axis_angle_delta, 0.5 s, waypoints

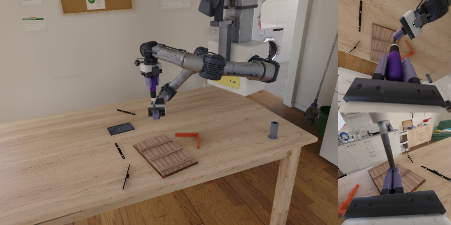R 521 -97 134, 65 76 0, 76 -65 0, 2. L 525 -95 324, 1 1 -100, -100 -3 -1, 35. Base. Camera 1201 984 763, -52 -73 -43, -80 60 -4

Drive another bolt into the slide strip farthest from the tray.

right position: 0.0 0.0 0.2; rotation: 0.60 -0.80 0.04 0.3; gripper: 0.0
left position: 0.0 0.0 -0.7; rotation: -0.99 -0.11 0.09 0.1; gripper: 0.1
base: 0.0 0.0 0.0
